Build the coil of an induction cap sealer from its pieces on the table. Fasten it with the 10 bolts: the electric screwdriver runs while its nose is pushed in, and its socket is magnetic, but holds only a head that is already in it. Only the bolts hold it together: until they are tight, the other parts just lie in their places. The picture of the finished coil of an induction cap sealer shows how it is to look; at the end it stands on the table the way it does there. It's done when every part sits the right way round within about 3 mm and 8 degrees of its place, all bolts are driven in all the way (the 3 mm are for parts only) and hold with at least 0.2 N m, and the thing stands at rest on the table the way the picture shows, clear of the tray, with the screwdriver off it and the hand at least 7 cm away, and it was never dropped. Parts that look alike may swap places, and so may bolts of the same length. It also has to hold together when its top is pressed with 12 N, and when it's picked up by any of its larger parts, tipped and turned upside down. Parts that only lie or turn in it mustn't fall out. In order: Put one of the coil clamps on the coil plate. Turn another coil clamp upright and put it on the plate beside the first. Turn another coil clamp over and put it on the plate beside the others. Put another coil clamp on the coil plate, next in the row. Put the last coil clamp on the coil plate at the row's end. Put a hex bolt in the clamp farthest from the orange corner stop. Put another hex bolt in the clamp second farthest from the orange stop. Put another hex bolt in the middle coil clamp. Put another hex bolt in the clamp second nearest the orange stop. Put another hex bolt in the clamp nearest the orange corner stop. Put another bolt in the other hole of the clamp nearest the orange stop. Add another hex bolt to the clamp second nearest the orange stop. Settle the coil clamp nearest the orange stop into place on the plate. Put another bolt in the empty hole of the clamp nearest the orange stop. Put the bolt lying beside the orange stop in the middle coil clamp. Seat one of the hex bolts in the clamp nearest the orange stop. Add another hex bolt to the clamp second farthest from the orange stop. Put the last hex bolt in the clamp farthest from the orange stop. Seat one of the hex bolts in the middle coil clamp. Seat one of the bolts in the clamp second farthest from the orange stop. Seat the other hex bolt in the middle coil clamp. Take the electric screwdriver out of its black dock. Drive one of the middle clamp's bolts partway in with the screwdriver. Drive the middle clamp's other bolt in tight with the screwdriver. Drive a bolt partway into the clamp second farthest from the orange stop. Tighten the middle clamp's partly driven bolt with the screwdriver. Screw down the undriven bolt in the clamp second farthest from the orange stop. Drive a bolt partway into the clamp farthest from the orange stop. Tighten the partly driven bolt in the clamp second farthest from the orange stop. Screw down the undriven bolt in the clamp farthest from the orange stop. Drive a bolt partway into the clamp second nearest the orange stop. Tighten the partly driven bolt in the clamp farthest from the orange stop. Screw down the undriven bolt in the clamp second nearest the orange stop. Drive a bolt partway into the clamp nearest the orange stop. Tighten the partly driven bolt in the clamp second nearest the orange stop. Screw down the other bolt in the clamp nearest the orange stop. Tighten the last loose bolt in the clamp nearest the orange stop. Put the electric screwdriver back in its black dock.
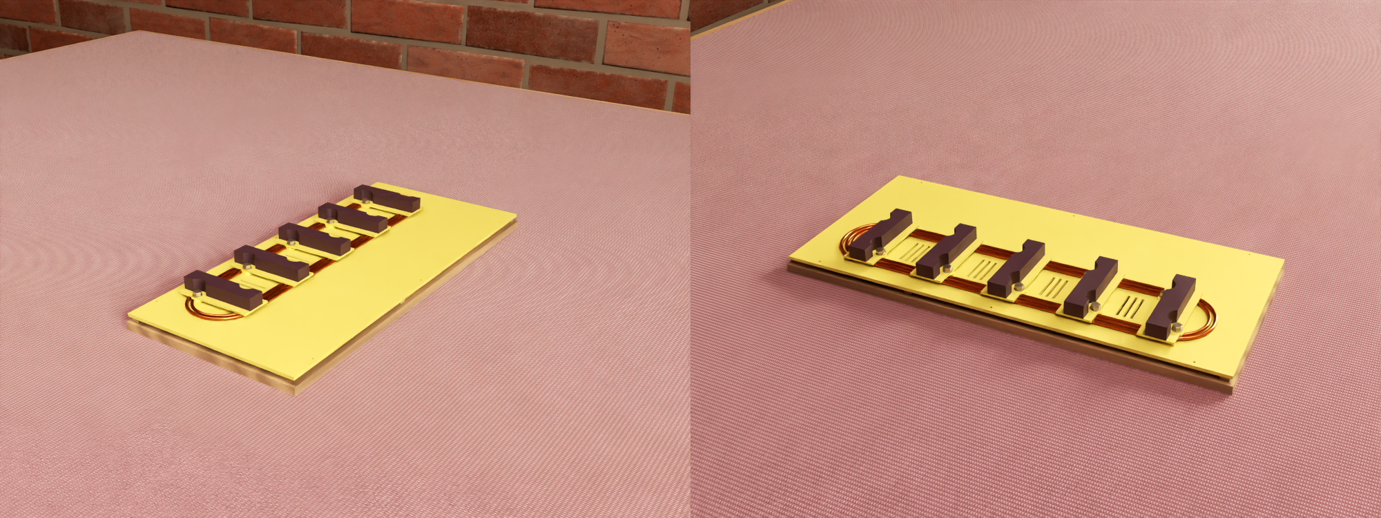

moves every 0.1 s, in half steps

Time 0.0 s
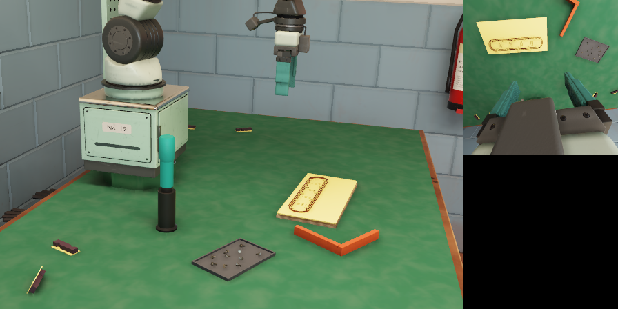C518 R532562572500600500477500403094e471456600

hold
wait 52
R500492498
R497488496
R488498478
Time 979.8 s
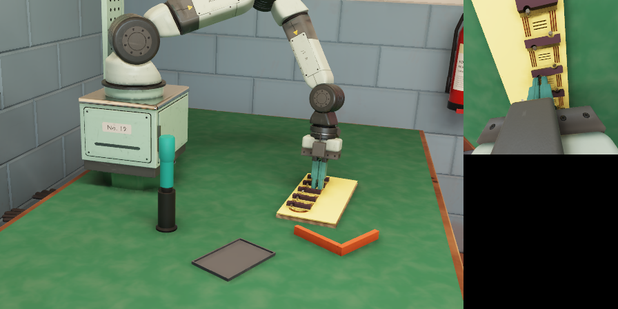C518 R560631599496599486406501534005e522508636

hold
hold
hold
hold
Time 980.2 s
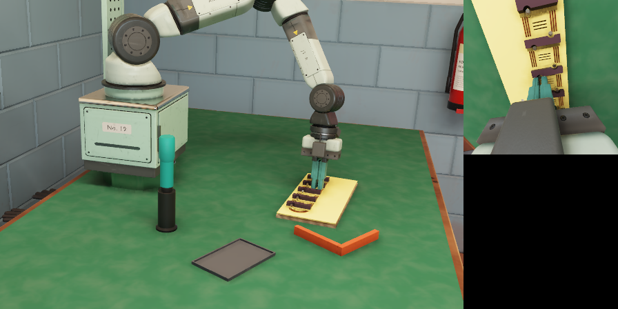C518 R560631599496599486406501534005e522508636

hold
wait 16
R500500498502500498500
hold
hold
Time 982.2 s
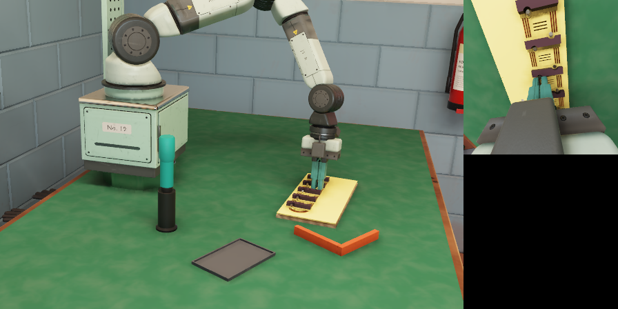C518 R560631599497599486406501534005e522507635

hold
hold
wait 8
R500500500504500499500
R500500500508502499500
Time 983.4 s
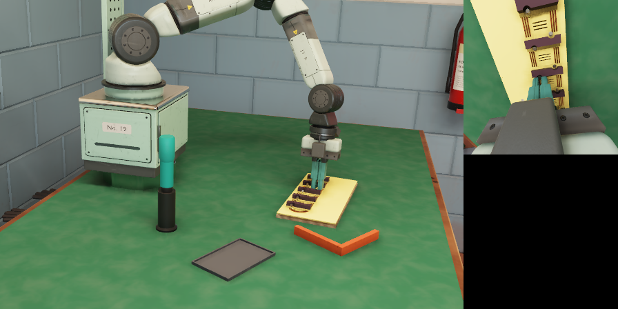C518 R560631599497599488406501534005e522507634

R500500500508502499500
hold
hold
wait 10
R500500500500500500496
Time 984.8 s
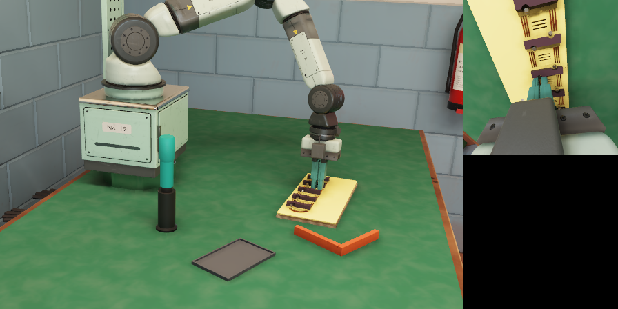C518 R560631599497600491406501535005e522506631

hold
hold
R500502500500500500509
hold
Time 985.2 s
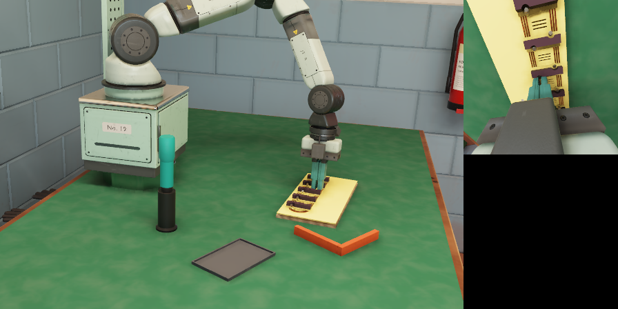C518 R560631599497600491406501535005e523506631

hold
hold
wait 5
Re499496494
hold
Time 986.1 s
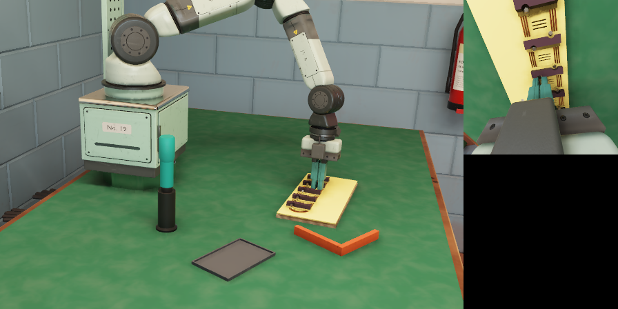C518 R560631599497600491406501535005e523506631

hold
hold
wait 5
R500500500500500500516
hold
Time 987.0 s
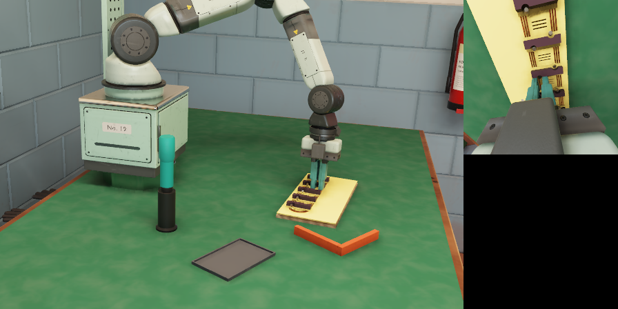C518 R560631599497600491406501535016e523506630

hold
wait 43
R500498500
R500492502
R501486506
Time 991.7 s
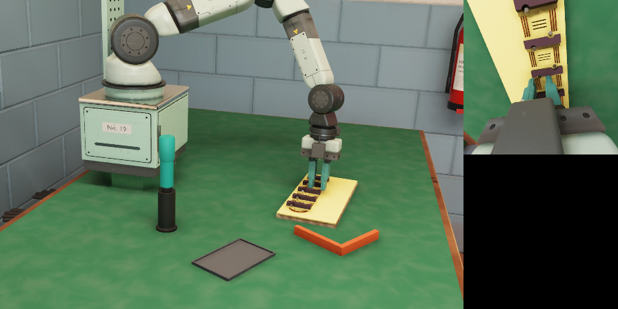C518 R560630599497600491406501535021e522505631

R506480519496500501500
R512478532493500503500
R520488551489500506500
R523504557487502506500
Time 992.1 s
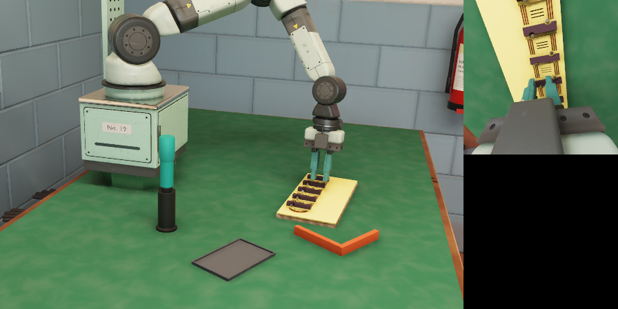C518 R562627606495599486406500535021e520506641

R516516542489502504500
R508520519
R503518504
R500512500
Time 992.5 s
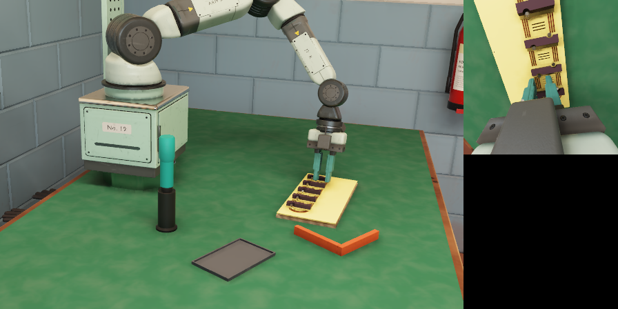C518 R564630612493598481407500536021e520512648

R500506500
hold
hold
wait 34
R500502498
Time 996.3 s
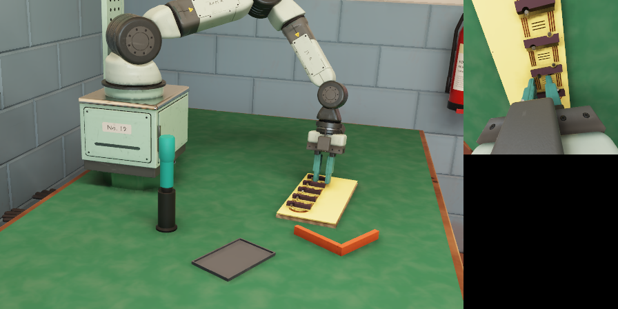C518 R564631612493598481407500536021e520513648

hold
hold
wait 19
R500500500500500500486
hold
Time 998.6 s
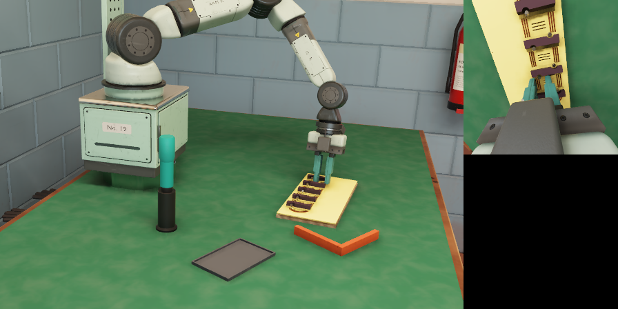C518 R564631612493598481407500536012e520513648

hold
hold
hold
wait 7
R500498500
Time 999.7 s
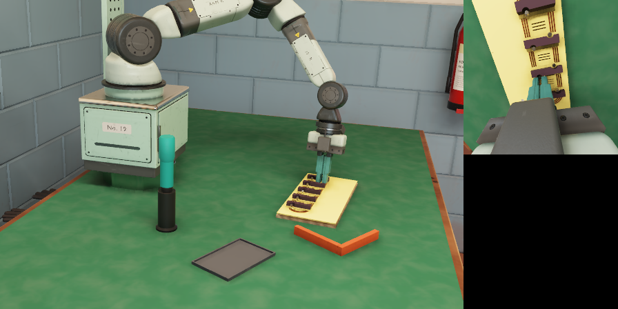C518 R564631612493598481407500536005e520513648

hold
R500498500
R500498500
hold
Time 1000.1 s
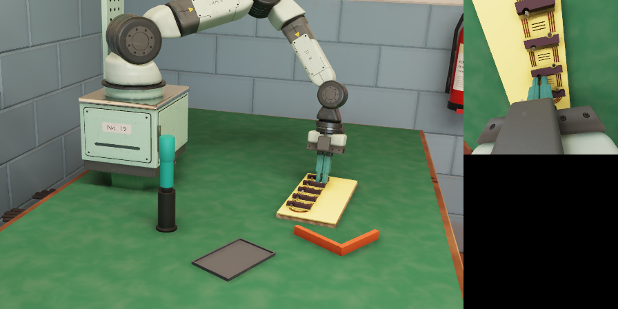C518 R564631612493598481407500536005e520513648

hold
hold
hold
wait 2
R500498500506500499500
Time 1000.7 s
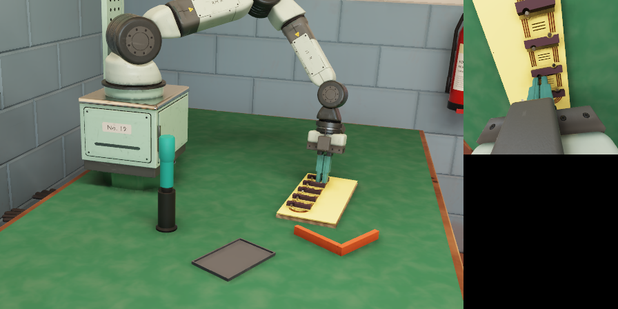C518 R564631612493598482407500536005e520513648

R500498500511500496500
R500498498513498495500
R500498500513498495500
R500498500513500495500
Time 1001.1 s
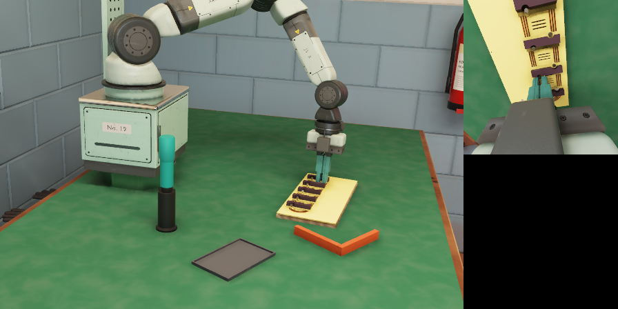C518 R564630611497600492406500535005e521508640

R500498498513500495500
hold
hold
hold
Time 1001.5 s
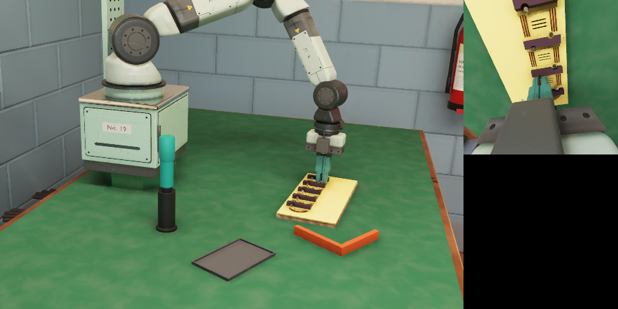C518 R564630611498600496406500535005e522506635

hold
Re500496490
hold
hold
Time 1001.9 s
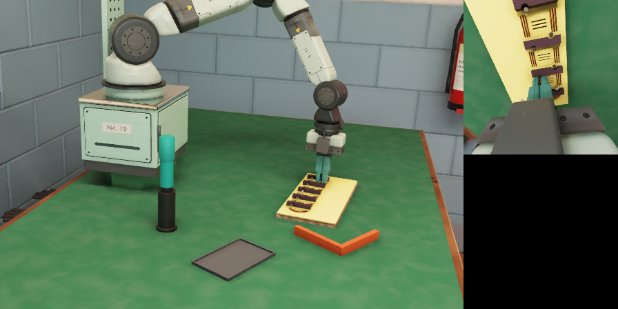C518 R564630611498600496406500535005e522506634

hold
hold
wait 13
R500502500
R500504500
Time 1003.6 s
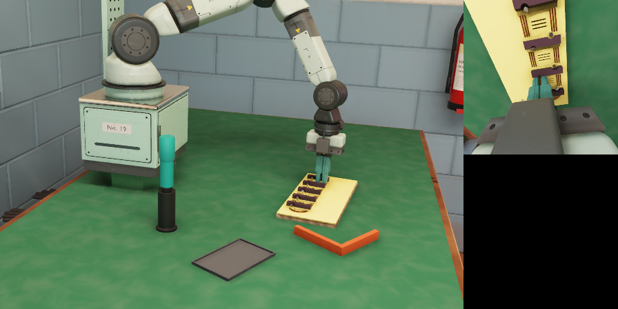C518 R564631611498600496406500535005e522506634

R500506500
hold
hold
hold
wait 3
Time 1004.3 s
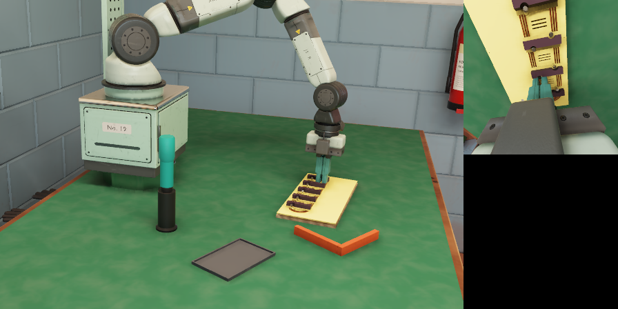C518 R564631611498600496406500535005e522506634

hold
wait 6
R500500500502500500516
hold
hold
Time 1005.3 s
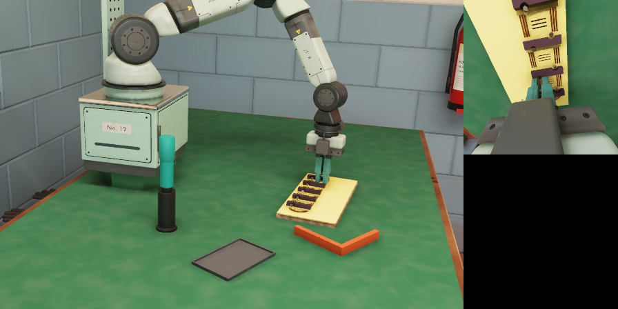C518 R564631611498600497406500535016e522506633

hold
hold
hold
hold
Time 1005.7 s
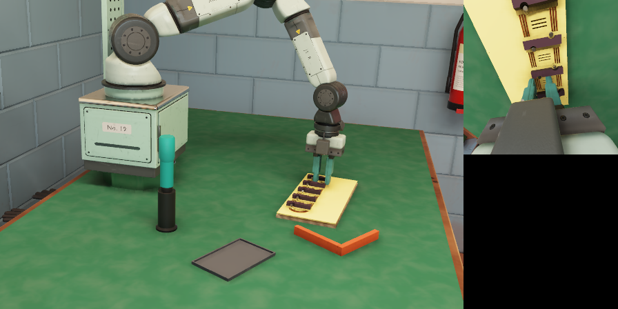C518 R564631611498600497406500535021e522506633

hold
hold
hold
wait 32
R500496500
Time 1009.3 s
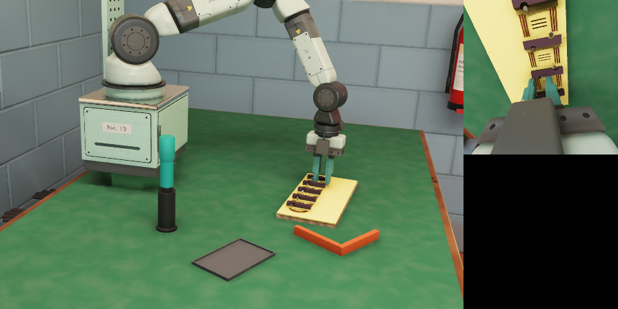C518 R564631611498600497406500535021e522506633

R500488502500498500500
R498480502498488500500
R492480499498466500500
R487484496498448500505
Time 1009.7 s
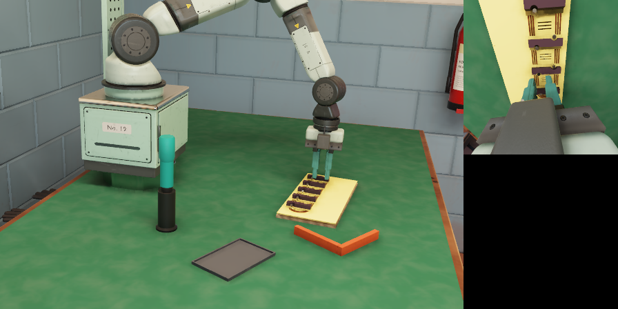C518 R563627611499600496402500519021e521503633

R484490493498442500500
R486494492500440498503
R486496490500442500500
R486496490498442500500
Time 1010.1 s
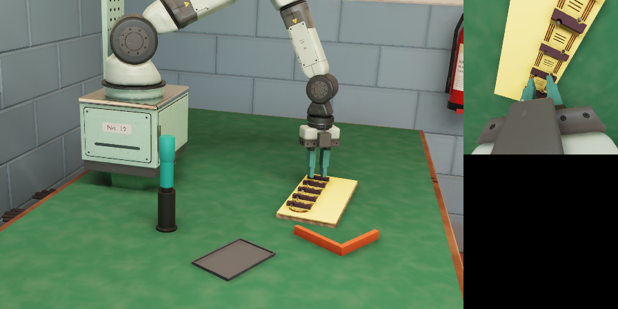C518 R560626610501600495403500474024e519498627

R484498489498442498500
R483498487498440498504
R483498487498442500500
R485498486498442500505
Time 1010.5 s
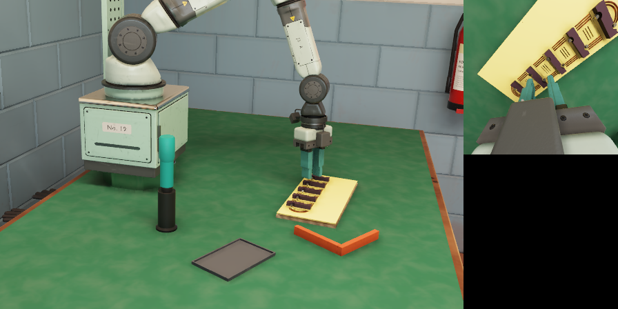C518 R556625607505600494424500434029e518494621

R485498486500440498500
R487498486500442498500
R489500484500442498500
R489500484500442498503
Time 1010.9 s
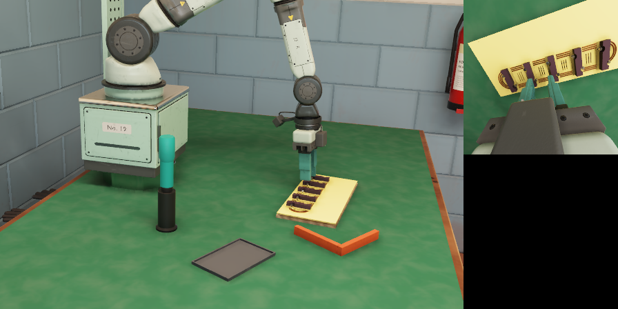C518 R554625603508600497461500408032e517492611

R489500484500442498500
R489500484500440498500
R490500481500440498500
R491500483500442498500
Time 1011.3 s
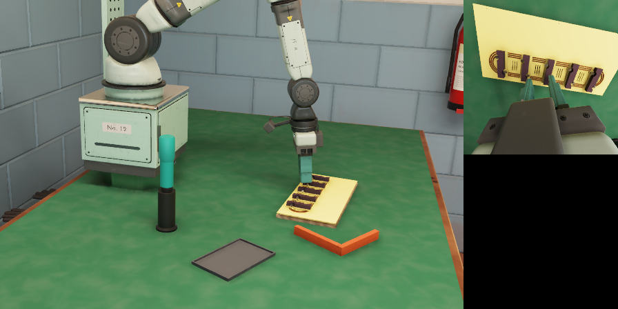C518 R552625600510599500499500400032e515491601

R491502485500442498500
R493502485500442500500
R495502483502442500500
R495502483502442498500
